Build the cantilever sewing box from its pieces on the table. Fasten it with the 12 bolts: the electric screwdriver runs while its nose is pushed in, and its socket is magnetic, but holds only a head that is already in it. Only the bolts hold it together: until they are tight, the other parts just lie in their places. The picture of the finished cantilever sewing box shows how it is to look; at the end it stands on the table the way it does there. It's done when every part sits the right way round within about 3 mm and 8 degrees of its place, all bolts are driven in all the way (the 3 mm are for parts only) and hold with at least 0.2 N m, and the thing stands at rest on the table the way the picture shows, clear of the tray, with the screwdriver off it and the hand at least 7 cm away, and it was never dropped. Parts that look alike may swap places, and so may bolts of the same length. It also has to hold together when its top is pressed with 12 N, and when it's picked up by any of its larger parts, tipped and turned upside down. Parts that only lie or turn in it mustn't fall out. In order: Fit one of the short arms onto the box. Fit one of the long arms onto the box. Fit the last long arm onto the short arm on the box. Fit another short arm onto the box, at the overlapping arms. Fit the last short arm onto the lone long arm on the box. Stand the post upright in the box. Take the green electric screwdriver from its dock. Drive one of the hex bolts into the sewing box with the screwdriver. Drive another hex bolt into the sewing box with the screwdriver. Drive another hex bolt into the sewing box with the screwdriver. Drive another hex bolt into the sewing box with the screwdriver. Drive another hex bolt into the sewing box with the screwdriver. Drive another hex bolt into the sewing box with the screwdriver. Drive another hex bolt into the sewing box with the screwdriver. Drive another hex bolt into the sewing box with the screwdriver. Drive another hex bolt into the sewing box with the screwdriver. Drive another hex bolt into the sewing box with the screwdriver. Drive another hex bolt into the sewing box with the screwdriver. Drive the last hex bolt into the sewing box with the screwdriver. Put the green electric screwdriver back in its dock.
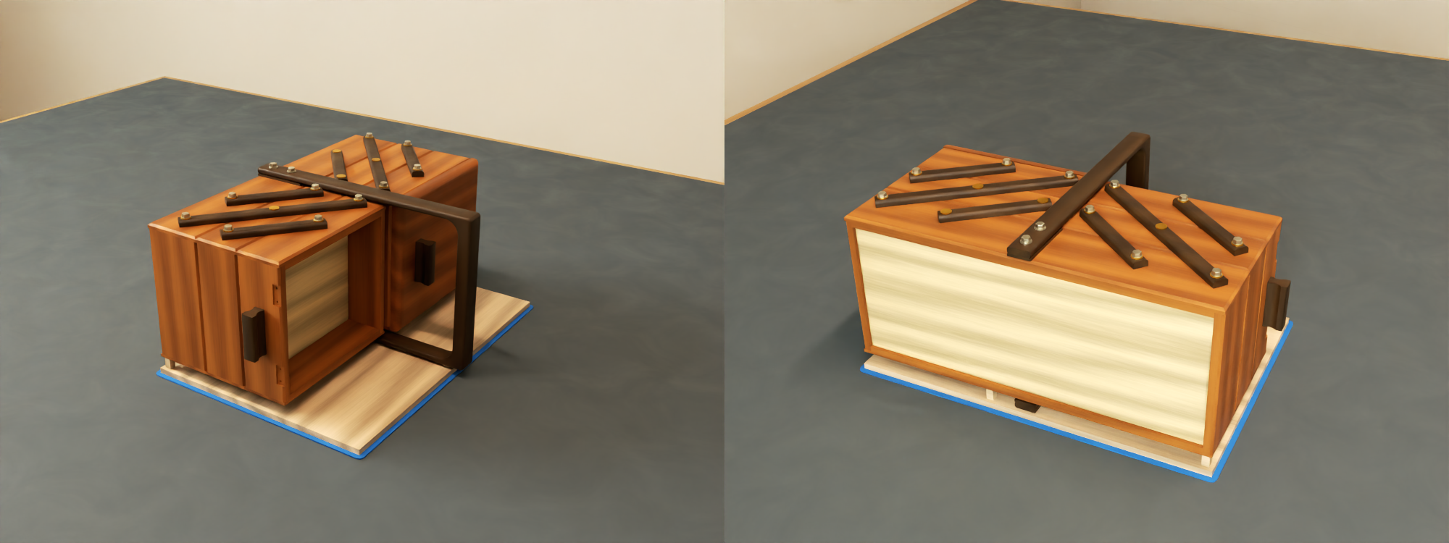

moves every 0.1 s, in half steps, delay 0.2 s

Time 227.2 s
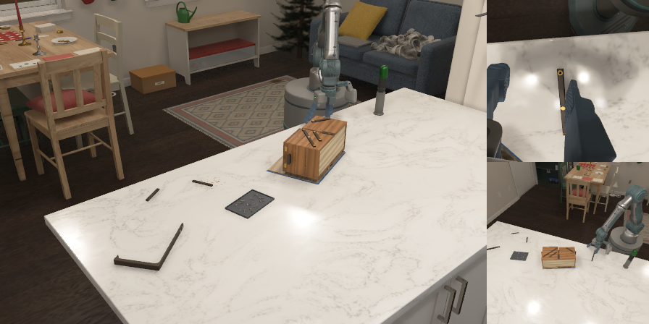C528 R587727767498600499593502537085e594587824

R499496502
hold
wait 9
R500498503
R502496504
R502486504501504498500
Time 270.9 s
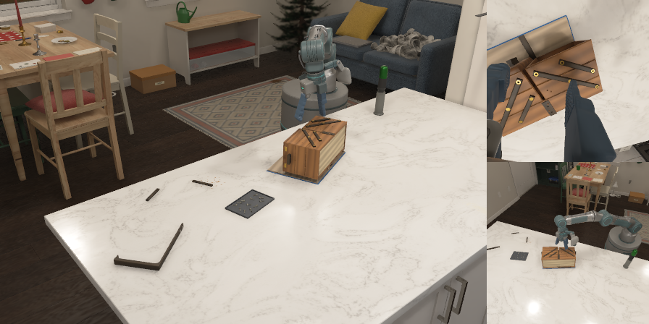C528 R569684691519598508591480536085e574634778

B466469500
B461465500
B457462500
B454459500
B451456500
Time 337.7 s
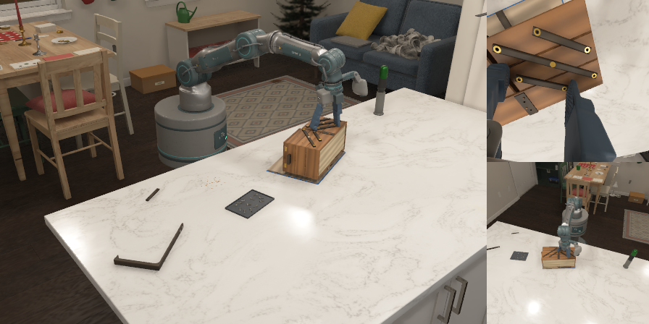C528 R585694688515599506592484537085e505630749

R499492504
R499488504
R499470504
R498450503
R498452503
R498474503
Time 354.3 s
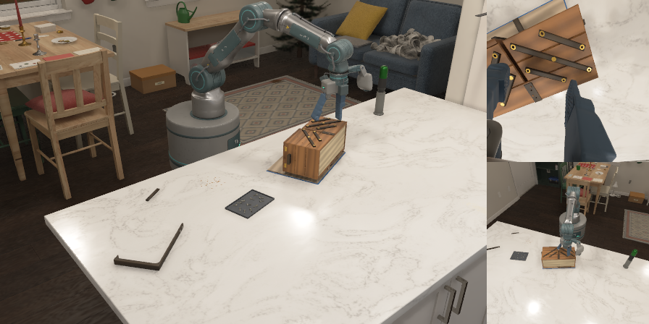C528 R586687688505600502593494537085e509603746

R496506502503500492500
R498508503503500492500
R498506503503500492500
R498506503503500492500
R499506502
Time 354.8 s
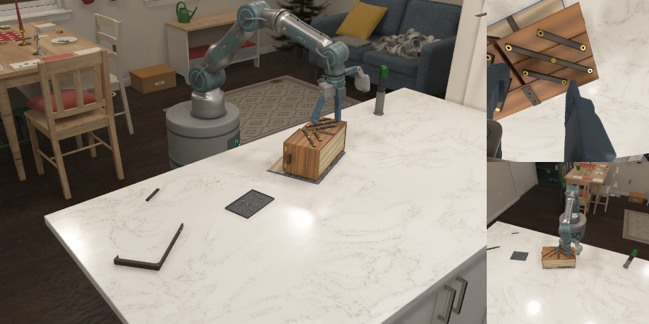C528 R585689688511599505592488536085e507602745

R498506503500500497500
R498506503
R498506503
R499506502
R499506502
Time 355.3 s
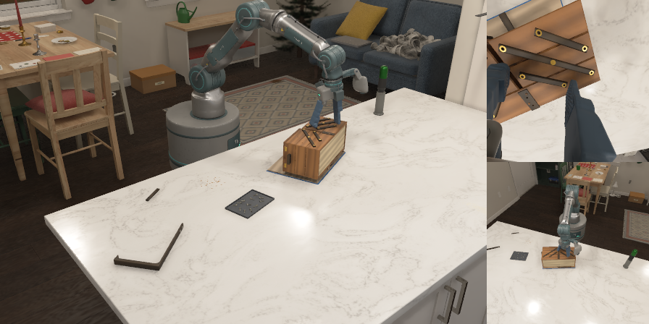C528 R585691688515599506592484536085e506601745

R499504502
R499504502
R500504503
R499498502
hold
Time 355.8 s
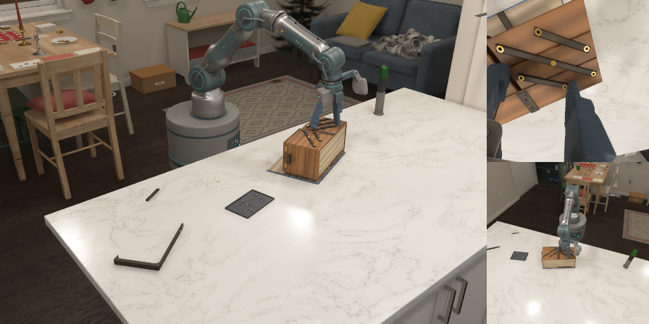C528 R585693688515599506592484536085e507602745

hold
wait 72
R500496503
R504494505
R504496505
R501500506
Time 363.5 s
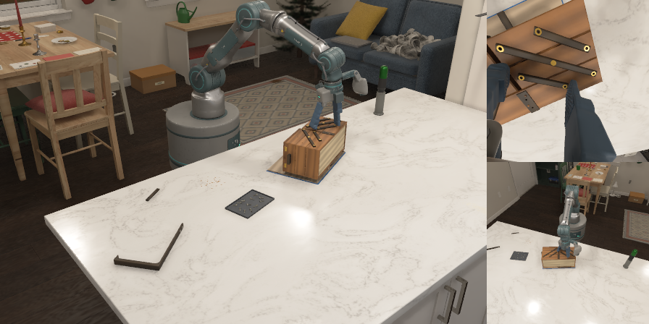C528 R585692688514599506592484536085e507602745

R499504504
R499504504
R499504502
R498502503
R498502503
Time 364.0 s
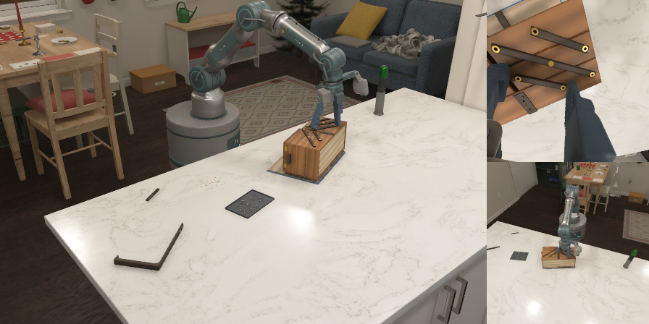C528 R586694689514599506592484536085e507602745

R499502504
R500504503
R499498502
hold
hold
hold
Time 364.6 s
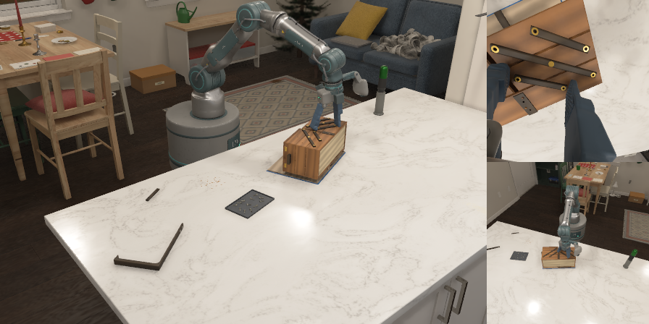C528 R586694688515599506592484536085e507602745

hold
hold
hold
hold
hold
hold
R496496502
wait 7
R499498502500500500485
hold
hold
hold
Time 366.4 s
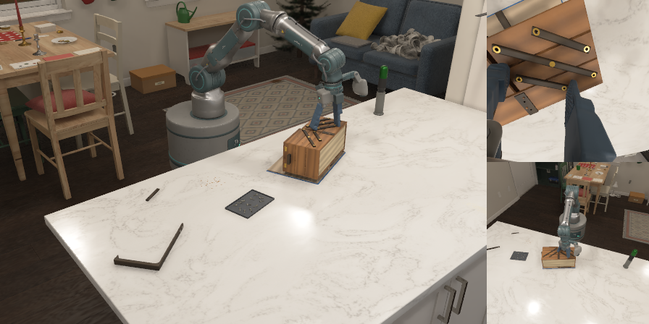C528 R585694688514599506592484536085e507602745

hold
hold
R499498504500500497500
R500496503502500494490
R500494503503500492500
R499494502503500492500
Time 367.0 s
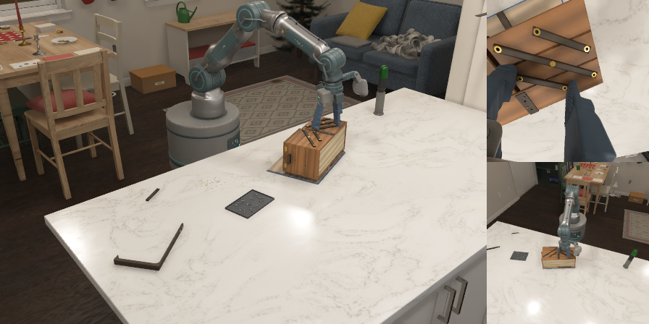C528 R585693688515599505592485536078e507602745

R498494503503500492500
R498496506502498494500
R497498508501494496500
R498500509501492498500
R497500508501494498500
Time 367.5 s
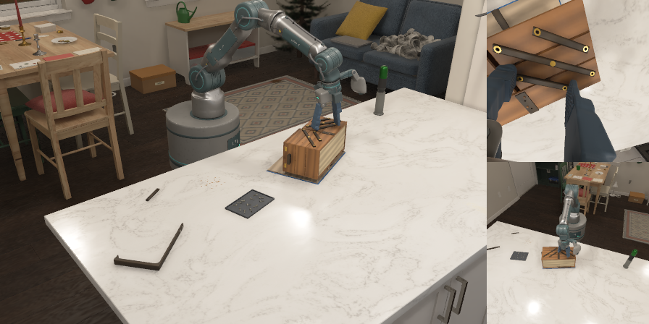C528 R585692689519598508591480537078e505600745

R498502506500496500500
R498502506499498502500
R499504504
R499504504500502503500
hold
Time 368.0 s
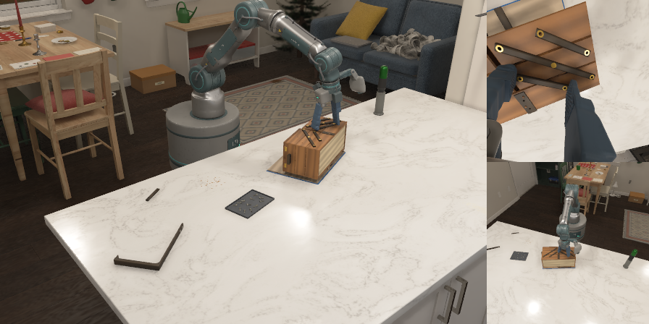C528 R585692689518598508589481541078e505601745

hold
hold
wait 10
R499500504501502498514
R499500504501502498507
hold
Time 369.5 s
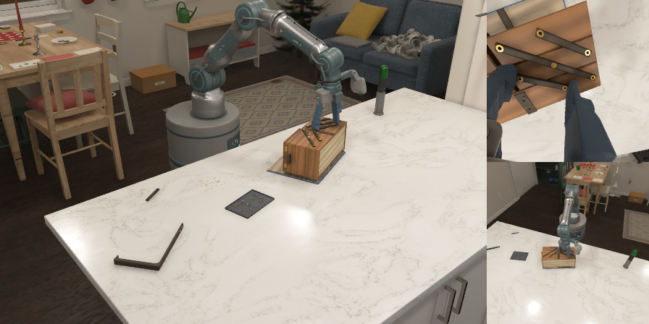C528 R585693689516598507590483541078e506601745

hold
hold
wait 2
R499496504
R501490506
R499480504
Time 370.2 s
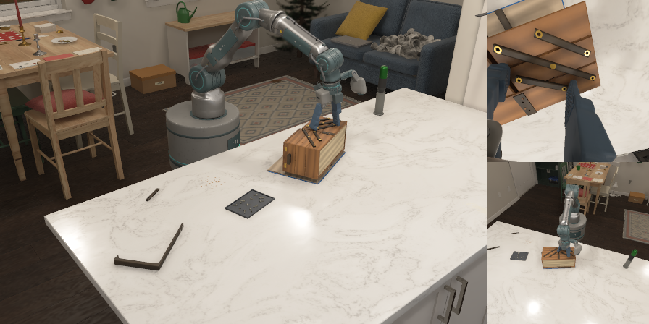C528 R585693689517598508590482540085e506601745

R496470502500496500500
R496470502500490500500
R494476505500482500500
R492488511500468500500
R489492515500456500500
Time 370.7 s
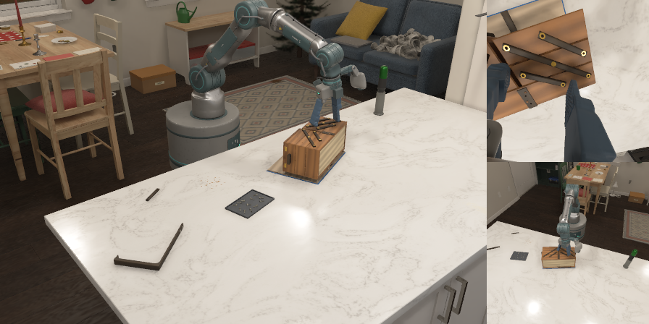C528 R584688690516598509587482546085e505600746

R488496516500446500500
R485496517500440500500
R481496516500438500500
R479496515500436500500
R479496512500436500500
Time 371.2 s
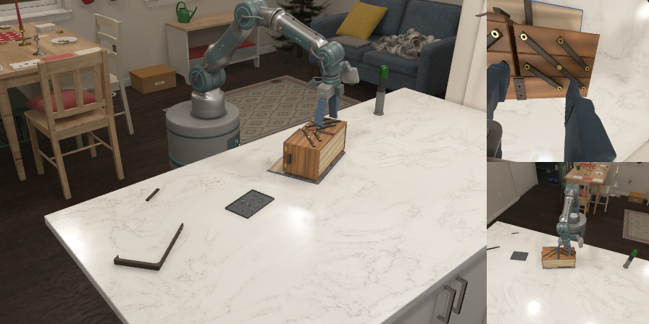C528 R581687693511598515557482580085e505600745

R478496509500436500500
R478496509499436502500
R478496506499436502500
R478496503499436502500
R477496501502438501500
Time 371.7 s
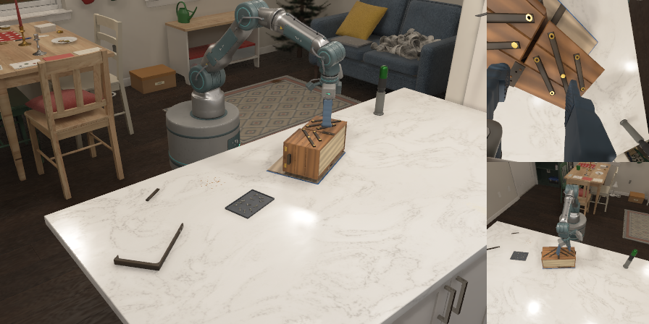C528 R576687695501598518504482598085e506601745

R477496498500438500500
R476496495499436502500
R478496493499436502500
R480496490499436502500
R481496489500436500500
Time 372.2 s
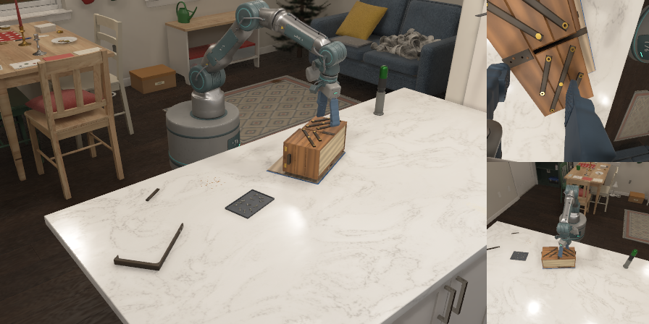C528 R570686694491598516451482585085e507602745

R482496487500436500500
R485496487500436500500
R486498485497436500500
R487496483497436500500
R489494482500438500500
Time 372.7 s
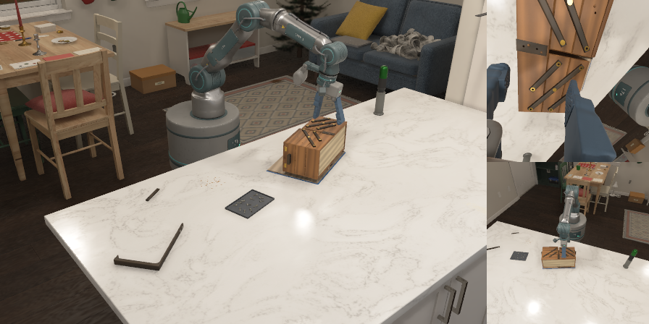C528 R566686689484598509413482546085e507602745

R493494480500438500500
R495496479498436499500
R497496480497436500500
R499496482497440500500
R502498484500448500500
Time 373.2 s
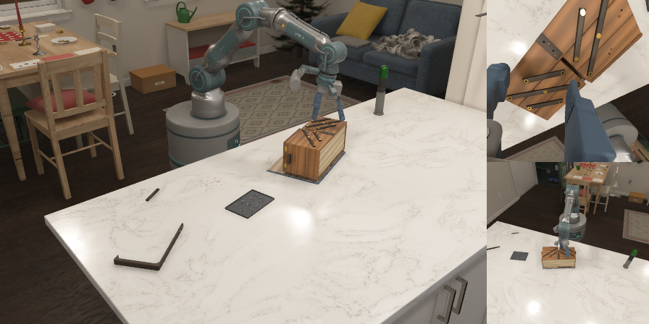C528 R565686684482598499402482492085e506601746

R504500488500458500500
R503508492498470499500
R501510498498482499500
R500506500498492499500
R499500502
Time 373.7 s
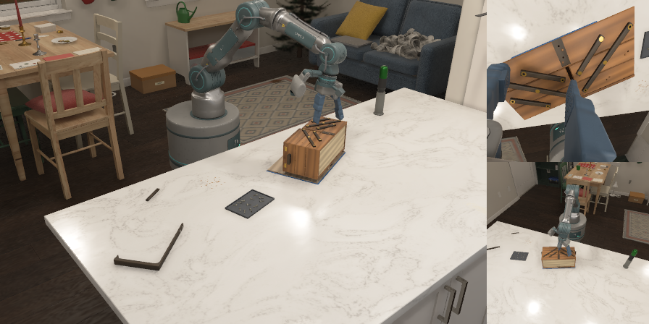C528 R566687680484598493410482460085e506601746

hold
hold
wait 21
R499500502
R499506502
R497510500
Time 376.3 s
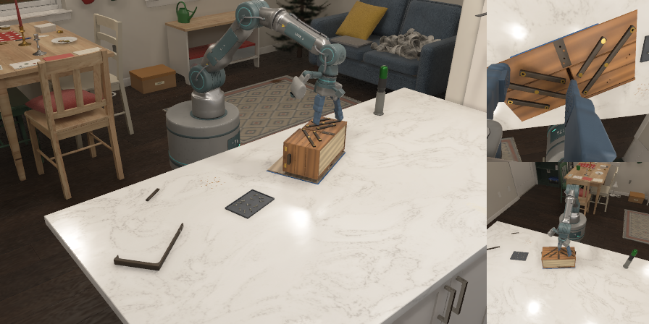C528 R566688680484598493410482459085e506601746

R497510500
R497506500
R499506502
R499506502
R499506502
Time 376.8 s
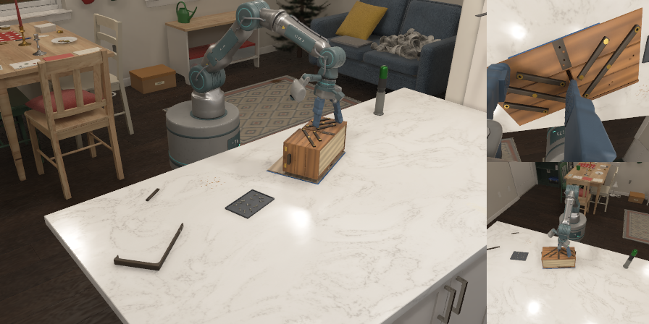C528 R565691680484598493410482459085e507602745

R499506502
R499506504
R499506504
R500504503
R499502502
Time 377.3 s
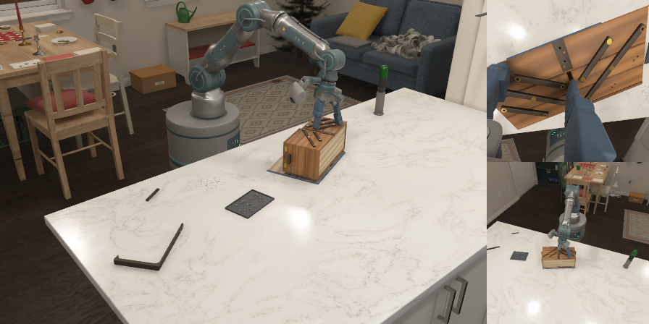C528 R565693680484598493410482459085e507602745

R499502502
R498504503
R498506503
R499496502
R499496502
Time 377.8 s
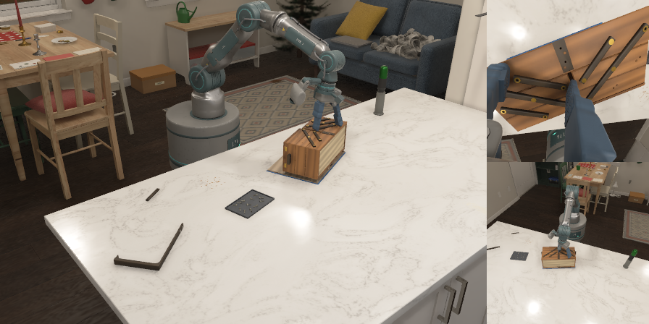C528 R566694680485599493410483459085e507602745

hold
hold
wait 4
R501496506
R504494505500498500503
hold
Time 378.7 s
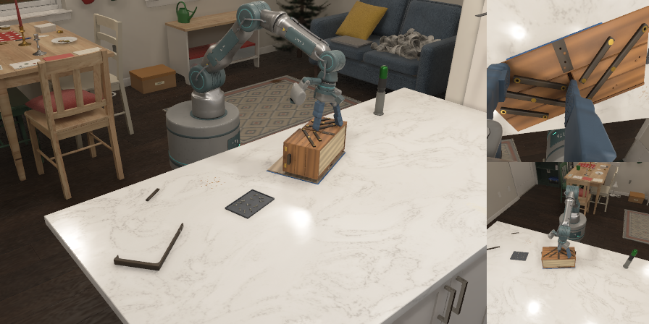C528 R566693680484598493410483460085e507602745

R500496503500500500495
hold
hold
hold
R500498503500500500497
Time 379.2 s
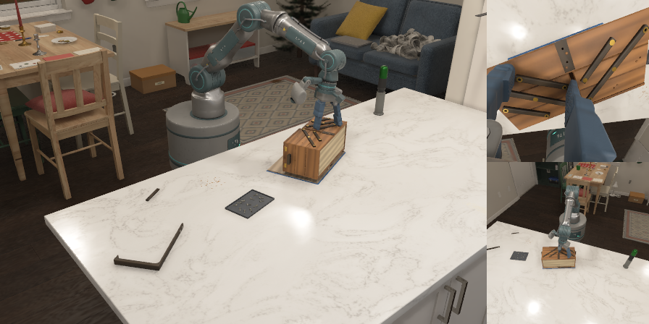C528 R566693680484599493410483459080e508602745

hold
R499498502500500500495
hold
hold
hold
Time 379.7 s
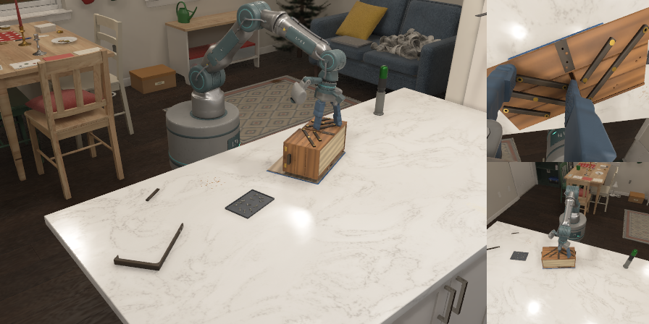C528 R566693680484599493410483459078e508602745

hold
hold
hold
hold
hold
R499498504
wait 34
R498492503500504500500
R499486504498508499500
R498482509497520498500
R495486514497532498500
R495492516498542496500
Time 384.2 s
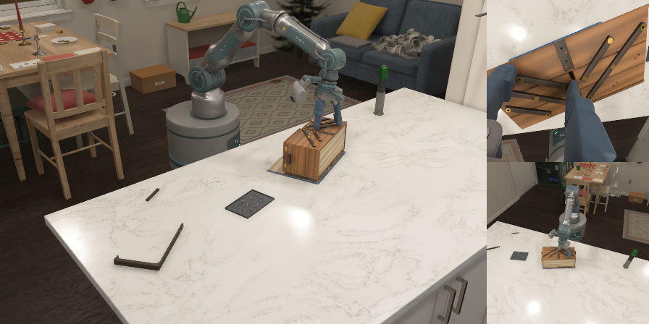C528 R566691681485599493408483465078e507602746

R496496519496548495500
R496496519496550495500
R496496519496550495500
R499496519498550496500
R500496520498552496500
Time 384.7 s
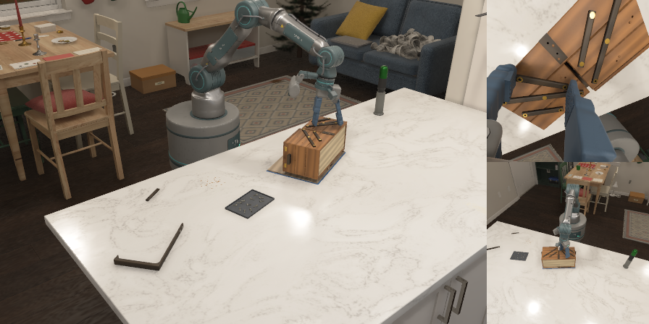C528 R565691685486599496401487506078e505599747

R503496520498552496500
R504496518496552495500
R507496518498552496500
R507496518498550496500
R508496516498550496500
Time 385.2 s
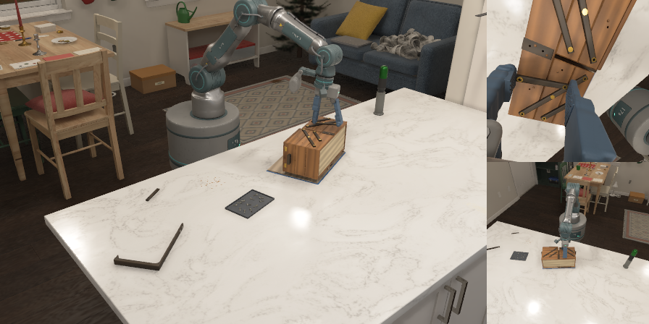C528 R566690689489599499414491550078e504598749

R511496515498552496500
R514496515498552496500
R514496515498552496500
R513496512498552496500
R513496509499552494500
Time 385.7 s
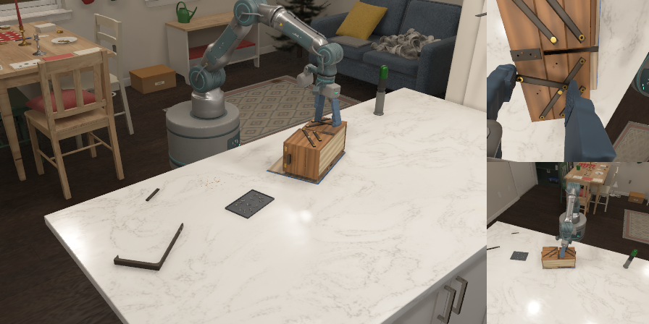C528 R570690693492600502444494583078e505598750

R514496508499550494500
R514496508499550494500
R515494506500552497500
R516494505500552497500
R518496503501552496500
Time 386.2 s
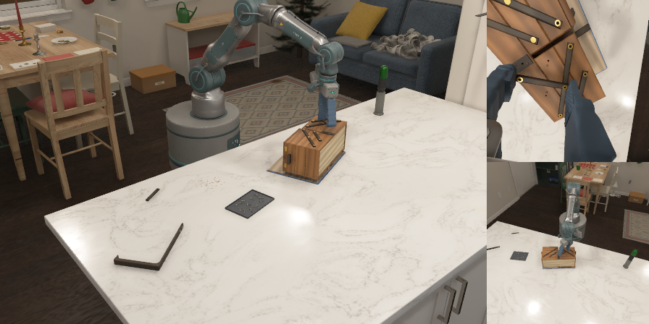C528 R574690694497600503487496599078e505598750

R517494500501550496500
R516494499501552496500
R517494497501552496500
R517494497501552496500
R516492495501550496500
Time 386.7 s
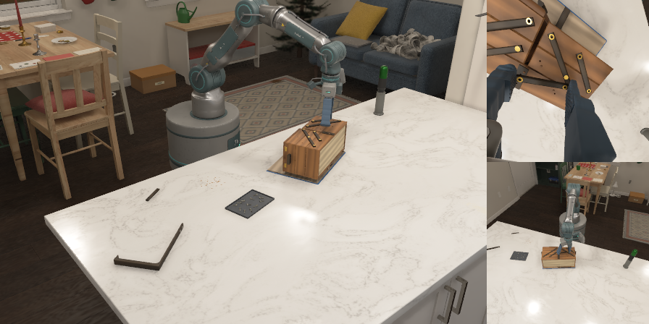C528 R578689694501600504532495594078e506599749

R515492493502550494500
R513492492504552495500
R510492490504552495500
R510492490502552497500
R510492490504550495500
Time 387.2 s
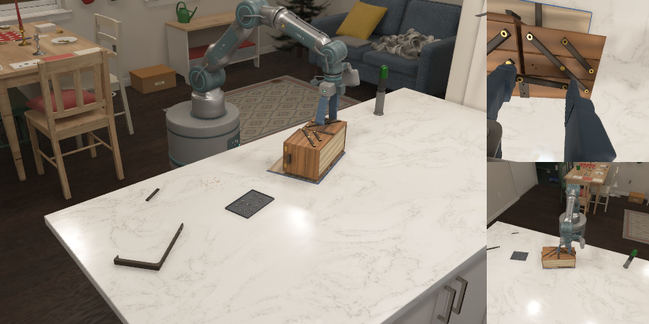C528 R582688692507600505571492570078e507600747

R509494492505546496500
R504498491504538498500
R503500492501528498500
R501498496500516497500
hold
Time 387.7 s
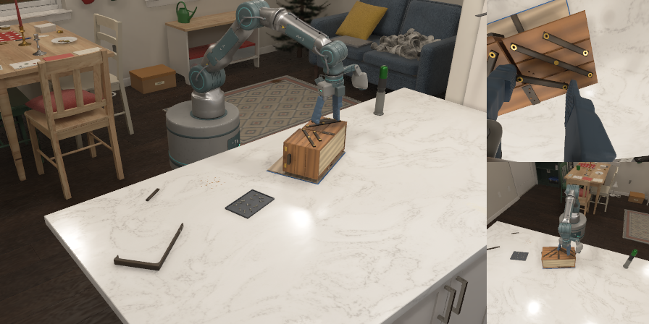C528 R584688688511599505591488540078e507601746

R499496502500502500500
hold
hold
hold
hold
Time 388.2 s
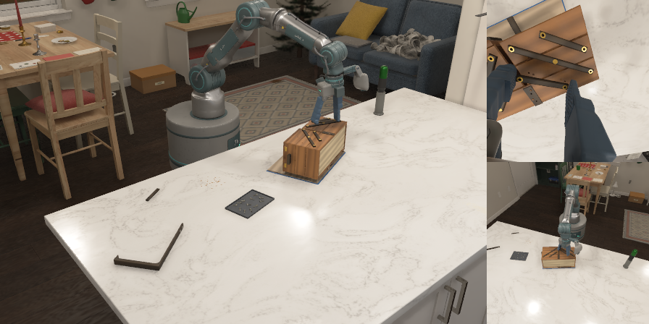C528 R585688688511599505592488537078e507601746

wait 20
R499500504
R500508503501500496500
R500514503502502494500
R500516503503502492500
R500514503
R500510503
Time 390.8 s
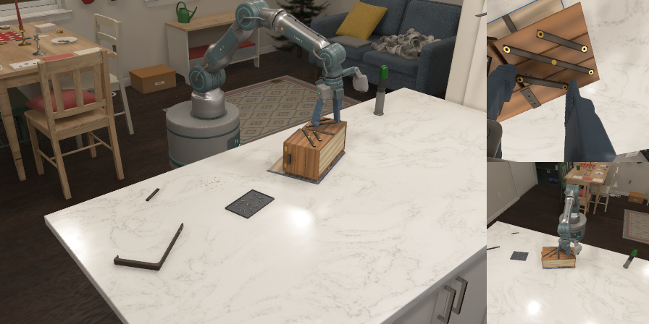C528 R585690688514599506592484536078e506601745

R499506502
R499502502
hold
hold
hold
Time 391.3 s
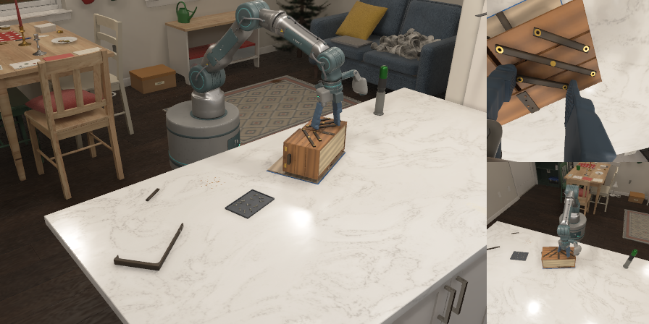C528 R585692688515599506592484536078e506601745

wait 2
R498498503
R498500503
R499502504
R500502503501500498500
hold
R499502502
hold
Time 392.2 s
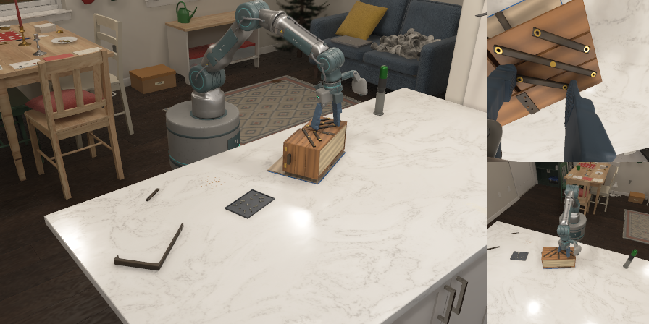C528 R585693688516598507592483536078e506601745

hold
hold
R499500502
hold
hold
hold
R499502502
hold
hold
R499500502
hold
hold
R498502503
hold
hold
R498500503
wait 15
R499500502500500500514
R499500502500500500507
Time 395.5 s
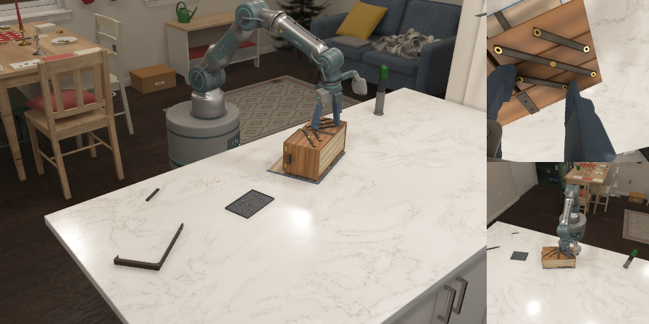C528 R585693688516598507592482536078e506601745

hold
R498498503
hold
hold
hold
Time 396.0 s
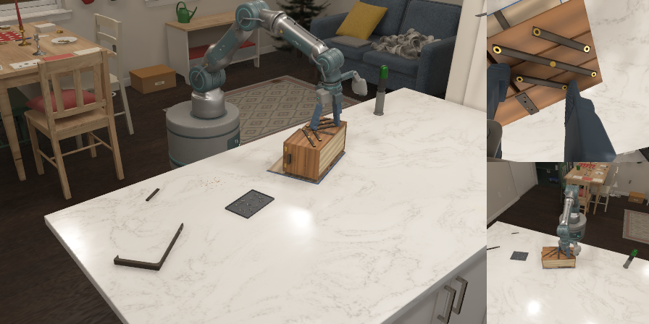C528 R585693688516598507592482536085e506601745

R500496503
R500494503
R500490503
R500480503
R499458502
R498448503
R498462503
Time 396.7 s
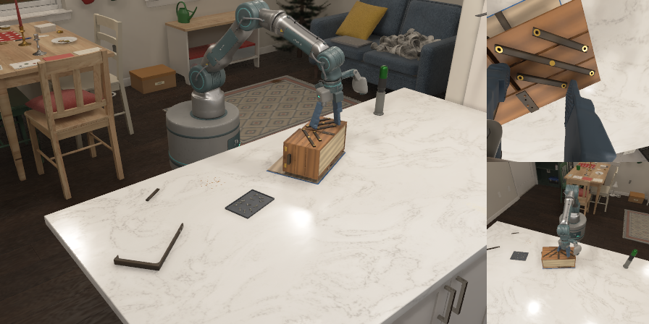C528 R586690688516598507592483536085e506601745

hold
hold
R499498502
hold
hold
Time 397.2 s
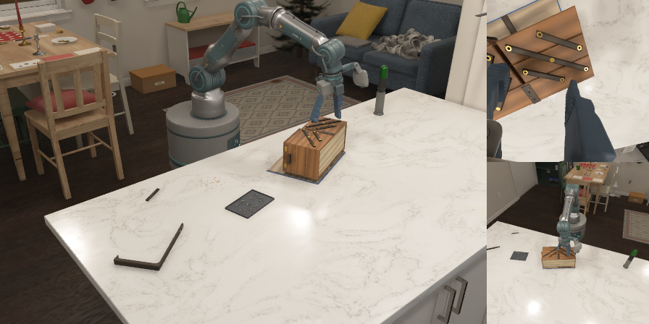C528 R585685688516598507592483536085e505600746

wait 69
R496490502
R488472499
R472460492
R442464477499502502500
R415480467499506502500
R400494461499508502500
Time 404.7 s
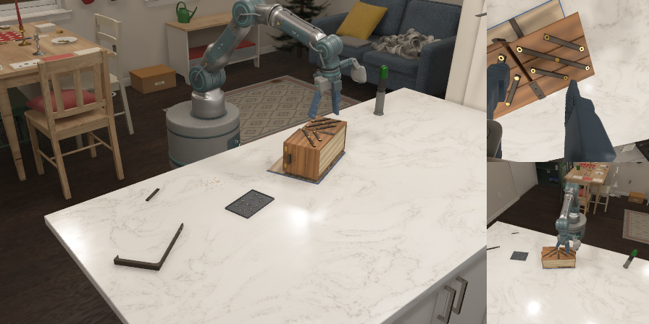C528 R580680686516599506592483535085e501597746

R397502461498510503500
R396508463499512504500
R396510463498514506500
R392512461498514506500
R394512459498514506500
